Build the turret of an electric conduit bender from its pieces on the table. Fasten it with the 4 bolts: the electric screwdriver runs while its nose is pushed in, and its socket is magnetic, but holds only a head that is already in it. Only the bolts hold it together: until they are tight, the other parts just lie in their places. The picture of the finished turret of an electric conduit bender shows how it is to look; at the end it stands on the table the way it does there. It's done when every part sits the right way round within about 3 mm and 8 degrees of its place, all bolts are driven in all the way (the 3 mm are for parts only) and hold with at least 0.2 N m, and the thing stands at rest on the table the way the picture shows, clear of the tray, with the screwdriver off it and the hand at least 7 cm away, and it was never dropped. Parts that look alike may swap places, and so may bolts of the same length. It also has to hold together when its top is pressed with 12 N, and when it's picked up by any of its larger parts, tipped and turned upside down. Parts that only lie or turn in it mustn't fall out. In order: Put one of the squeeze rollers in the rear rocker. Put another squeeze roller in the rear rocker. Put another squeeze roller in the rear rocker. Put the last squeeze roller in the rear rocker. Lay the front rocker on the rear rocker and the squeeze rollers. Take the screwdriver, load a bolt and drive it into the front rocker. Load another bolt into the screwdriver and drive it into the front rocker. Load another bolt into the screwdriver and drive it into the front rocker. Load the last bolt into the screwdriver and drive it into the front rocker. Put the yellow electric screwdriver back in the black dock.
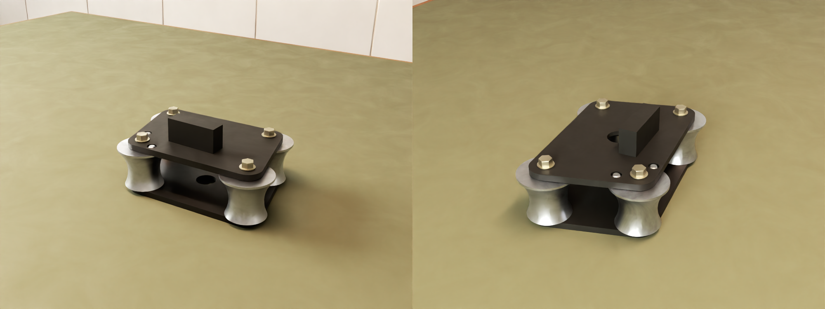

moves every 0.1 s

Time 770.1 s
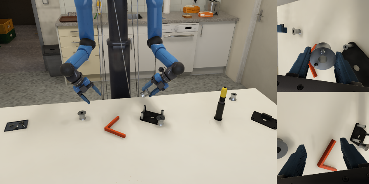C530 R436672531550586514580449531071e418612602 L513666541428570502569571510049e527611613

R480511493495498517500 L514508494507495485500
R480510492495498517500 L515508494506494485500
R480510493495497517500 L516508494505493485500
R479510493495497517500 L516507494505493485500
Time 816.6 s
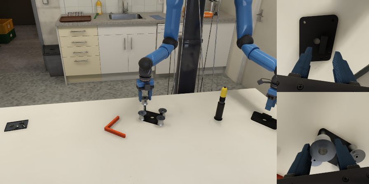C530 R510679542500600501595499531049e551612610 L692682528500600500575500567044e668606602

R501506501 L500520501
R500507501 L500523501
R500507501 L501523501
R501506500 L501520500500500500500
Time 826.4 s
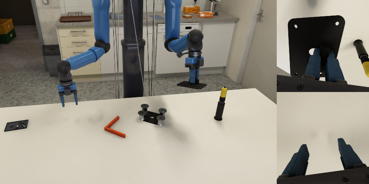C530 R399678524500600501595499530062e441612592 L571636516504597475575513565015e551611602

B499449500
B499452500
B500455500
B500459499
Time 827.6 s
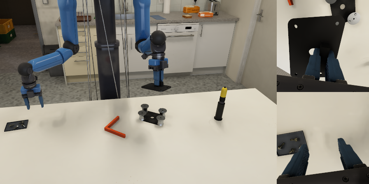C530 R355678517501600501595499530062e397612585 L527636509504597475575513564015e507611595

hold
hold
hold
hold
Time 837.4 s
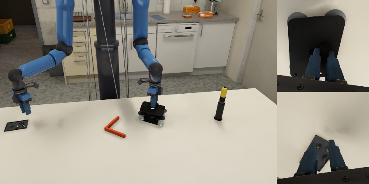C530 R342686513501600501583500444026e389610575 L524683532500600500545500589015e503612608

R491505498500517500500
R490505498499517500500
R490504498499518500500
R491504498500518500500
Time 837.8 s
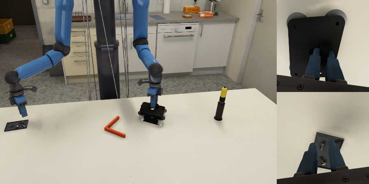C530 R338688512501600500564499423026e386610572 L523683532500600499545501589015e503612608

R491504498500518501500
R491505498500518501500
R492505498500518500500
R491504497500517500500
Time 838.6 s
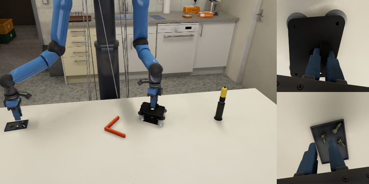C530 R332692509501600500522500402026e381608567 L523683532500600500545501589015e503612608

hold
hold
R500499501
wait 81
R499500500500500500487
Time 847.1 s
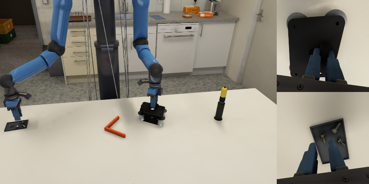C530 R332692509501600500521500402026e381608567 L523683532500600500545501589015e503612608

R499505500499499500500 L500499500
R498511499499497500500 L500502500
R498513498500496500500 L500503500500500500500
R498511498 L500502500
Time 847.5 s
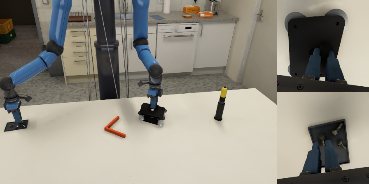C530 R331697509501600500525500403013e379607565 L524685532500600500545500589015e503612607

R499509500500499501500 L500501500
R499507501 L500501501
R500506501 L500501501
R500506500 L499500501
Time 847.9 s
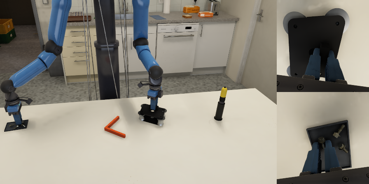C530 R331700509500600500526500403013e378606564 L524687532500600500545500589015e503612607

L499499500
hold
R500500501500500500487
R500500501
hold
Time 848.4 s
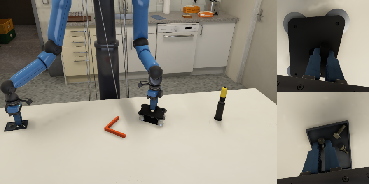C530 R331701509500600500526500403013e377606563 L523687532500600500545500589015e503612607

hold
hold
hold
hold
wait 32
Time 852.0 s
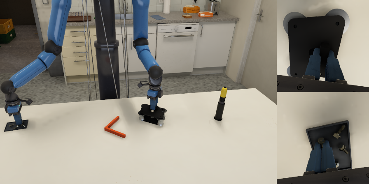C530 R331701509500600500526500403005e377606563 L523687532500600500545500589015e503612607

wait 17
R500499500 L500502500500500500518
R500493500
R500488500
R500483500
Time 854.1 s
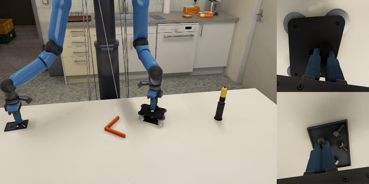C530 R331698509500600500526500403005e379607565 L523687532500600500545500589016e503612607

R500481500
R500484500
R500488500
L500499501
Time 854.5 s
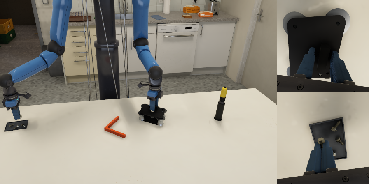C530 R331691509500600500526500403005e380608567 L523687532500600500545500589033e503612607

R500499500 L500497501
L500490500
L501480500
L504469500
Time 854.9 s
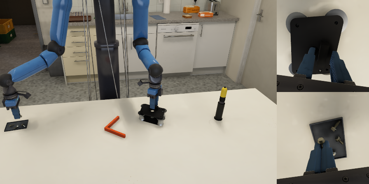C530 R331691509500600500526500403005e380608567 L524683532500600500545500589033e503612608

L511463500500501500524
L525466499500503500500
L537472498500505499500
L543477496500505499500
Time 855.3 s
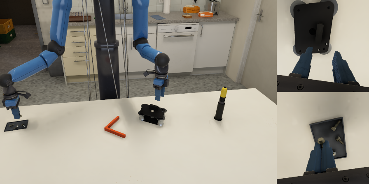C530 R331691509500600500526500403005e380608567 L534668532500600499549501587050e504612606

L545480496500505499500
L547481497499506499500
L547481498499506498500
L547481498500505498500
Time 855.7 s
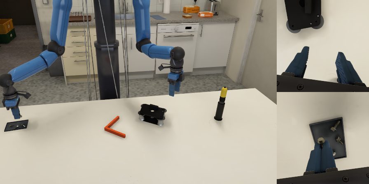C530 R331691509500600500526500403005e380608567 L554659531501600498556501583057e509611597

L547481497500505498500
L546481497500505499500
L546481497499506499500
L547481497499506498500
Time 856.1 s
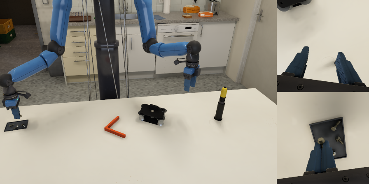C530 R331691509500600500526500403005e380608567 L575651530502600497563501578057e520608588

L546481497500505498500
L546482497500505499500
L547484497499505499500
L548489496499506498500
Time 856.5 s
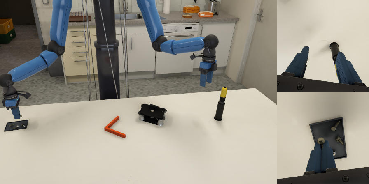C530 R331691509500600500526500403005e380608567 L596643529503600495569501572057e534603580

L548495496499506498500
L545502497499505498500
L540508497499504499500
L529509498500503499500
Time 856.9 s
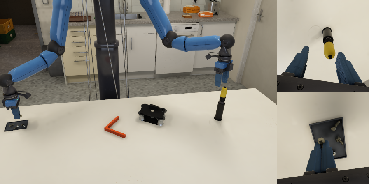C530 R331690509500600500526500403005e380608567 L616644527504600494575501566057e548594575

L518507499500502499500
L508504500
hold
hold
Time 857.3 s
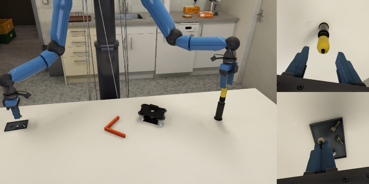C530 R331690509500600500526500403005e380608567 L621646527505600494576500565057e552591574

hold
hold
hold
hold
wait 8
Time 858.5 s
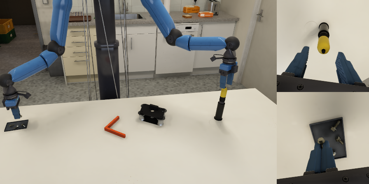C530 R331690509500600500526500403005e380608567 L621646527505600494576500565057e551592574

L500504500500501500486
L500513501
L499520501499500499500
L499525501
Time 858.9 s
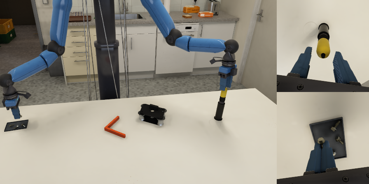C530 R331691509500600500526500403005e380608567 L621651528506600493577500564043e551592574

L499527501500500500500
L500527500
L500524500
L500518500
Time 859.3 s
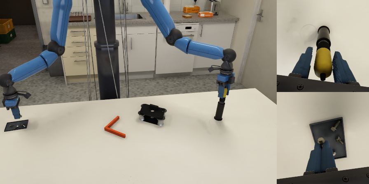C530 R331690509500600500526500403005e380608567 L621663528505600494577500564043e552592574

L500510500
L500503501
L500500501
hold
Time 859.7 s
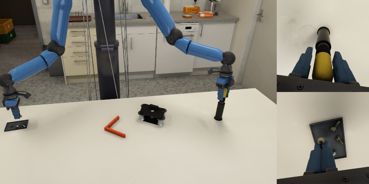C530 R331691509500600500526500403005e380608567 L621666528506600493577500564043e552591574

L500500500500500500460
L500500500500500500460
L500499500500500500460
hold
L500500500500500500460
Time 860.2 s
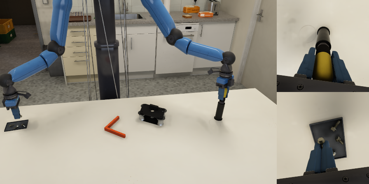C530 R331690509500600500526500403005e380608567 L621666528506600493577500564031e552591574

hold
hold
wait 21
R501499500500500499500 L500499500
R509499499500501497500 L500491500
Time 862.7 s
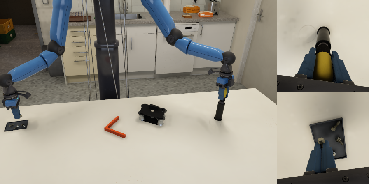C530 R332690509501600500526500403005e380608567 L621666528506600493577500564031e552591574

R519499498499502494500 L500481500
R531499498499504491500 L500470500
R541499497500505488500 L499464501
R548499496500505486500 L500463501
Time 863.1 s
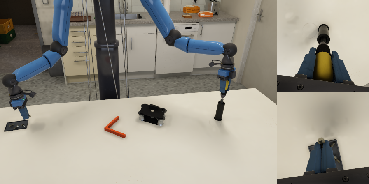C530 R347690507516599499519496402005e383609569 L621652528506600493577500564031e550593575

R551498496500506484500 L501464500
R551498496500506484500 L501469499
R551497496499506484500 L500475499
R551497496499507484500 L499480500
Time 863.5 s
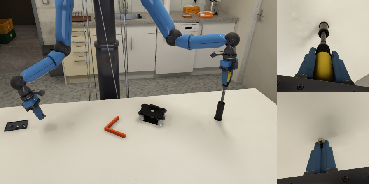C530 R370689506538592497508493401005e388610572 L621640528506600493577500564031e551592574

R551497496499507484500 L495484499500501500500
R551497496499506484500 L483491495500504500500
R551496495500506485500 L470497490500508500500
R550497496500506484500 L460499487500511500500
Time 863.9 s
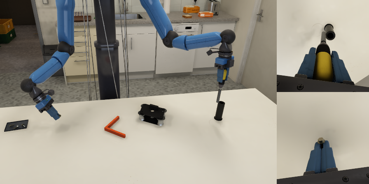C530 R393687504558581492497493400005e392611575 L611637524505600493582500557031e547595574

R550497495499507484500 L454500485500512500500
R550496495499507484500 L453500485500512500500
R550495495499506484500 L453500485500513501500
R550495494499506484500 L453501486500513501500
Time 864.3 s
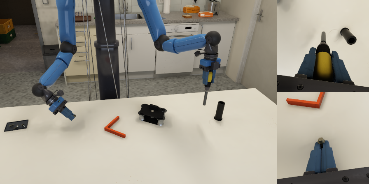C530 R416686502574565486486494401005e394611578 L591637517504600492592500540031e535601575

R550495494500507485500 L453501486500513500500
R549495494500507485500 L453500486500512500500
R547495494499507485500 L452500487500512501500
R542496494499505488500 L452501488500512501500
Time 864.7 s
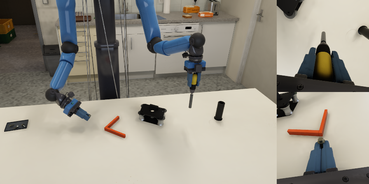C530 R437684500585548478476499403005e396611579 L570638511502600492598500522031e525604577

R535497494499504491500 L451501489500513500500
R526498494 L451500491500513500500
R518499496 L452499491499512501500
R509499498 L452500491499512501500
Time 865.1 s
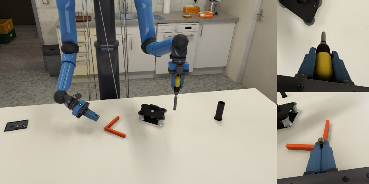C530 R448683498587543476473500404005e397611577 L548638506501600491600500503031e517607579

L451500492500512500500
L450500493500513500500
L451500493500513501500
L451501493500512501500
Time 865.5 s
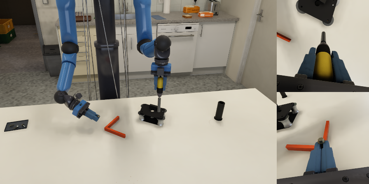C530 R448683498587543476473499404005e397611577 L526639502499600491599500483031e510608580

R500500500 L450501494500512501500
L450500495500513500500
L450500495500513500500
L450500494500512501500
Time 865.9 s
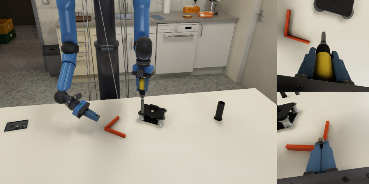C530 R448683498587543476473499404005e397611577 L504640499497600492593499464031e505608579

L450500495500512501500
L450500496500513501500
L450500497499513500500
L451500498499513500500
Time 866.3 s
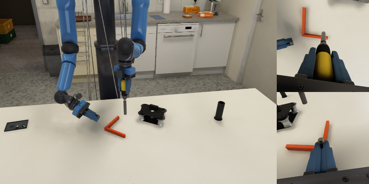C530 R448683498587543476473499404005e397611577 L481640497496600492585499447031e499607576

L453500499500512501500
L453500499500512501500
L452500500500513500500
L454499501500513500500
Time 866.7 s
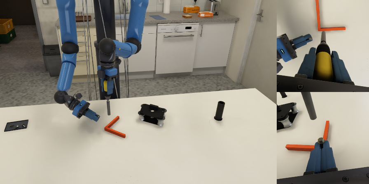C530 R448683498587543476473499404005e397611577 L460641497495600493572499431031e492605572

L459499501500511501500
L469499500500508501500
L480499500500505500500
L490499500500503500500
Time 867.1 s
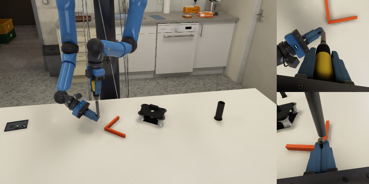C530 R448683498587543476473499404005e397611577 L448641496494600494564500423031e486602569

hold
hold
R500499500
hold
hold
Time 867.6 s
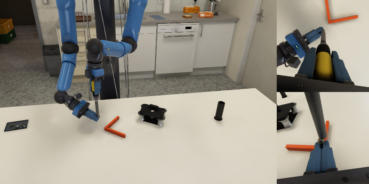C530 R448683498587543476473499404005e397611577 L448641496493600494564500423031e486602569

hold
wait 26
R500499500
R500497498
R500496496
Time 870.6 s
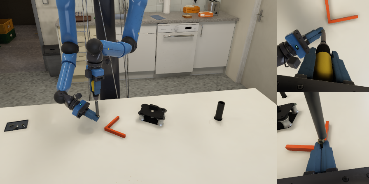C530 R448682497587543476473500404005e397611577 L448641496493600494564500423031e486602569

R500495497
R500495499
R500496500
R499497500 L500498501500499500500
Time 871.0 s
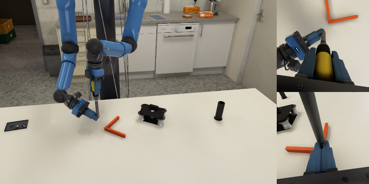C530 R448681496587543476473499404005e397611577 L448641496494600494564500423031e486602569

L500499501500496501500
R498499501500500499500 L500500500500492500500
R500499501500500495500 L500500500500488500500
R501499500500500492500 L500499500500485500500
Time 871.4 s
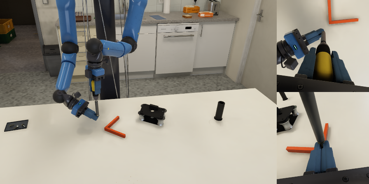C530 R447680497588540476473501404005e397611577 L448641496494600494573500431031e486602569

R502499499499500493500 L500499500499483500500
R501499499498500495500 L501499500499482500500
R500499501499500497500 L500499501500482500500
R500499501 L500499501500483500500
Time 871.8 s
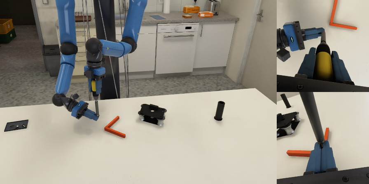C530 R448680496591532475473501404005e397610573 L448641496496600492589500454031e485602570

L500499500500483500500
L500499500500482500500
L500499500500482500500
L500499500500483500500
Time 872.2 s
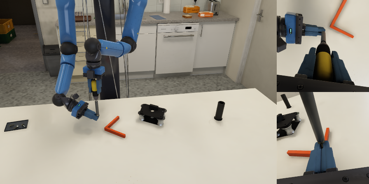C530 R448680496591532475473502404005e397610573 L448641497498600491598500479031e485602570

L501499500500483501500
L501499500500482501500
L500499500500482500500
L500499500499483500500
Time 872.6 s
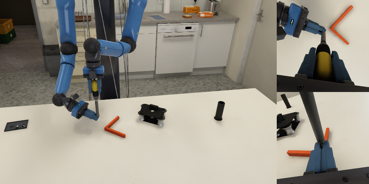C530 R448680496591533475473502404005e397610573 L448641497500600491600500507031e484602569

L500499500499483500500
L500499500500482500500
L500499500500483500500
L501499501499485500500
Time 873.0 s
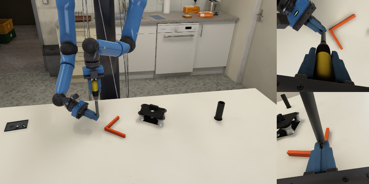C530 R448680496591532475473502404005e397610573 L447641497503600492594500533031e483601569

L501499501499488500500
R501500501499500499500 L501499500499494500500
R501500500499500497500 L500499500500503500500
R501499500499500495500 L500499500500509500500
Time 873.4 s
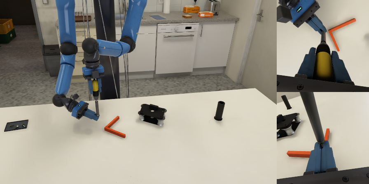C530 R448680496592530475473501404005e397610572 L448641497503600492591500541031e484601569

R501499500498500493500 L500499500499507500500
R502499500498500494500
R501499500499500497500 L500499500
hold
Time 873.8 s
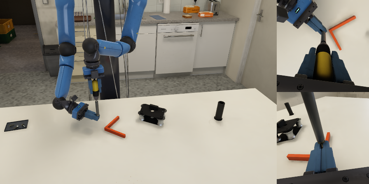C530 R449680496594522474473501404005e396609567 L448641497503600491594500535031e484602569

R500499501
hold
hold
hold
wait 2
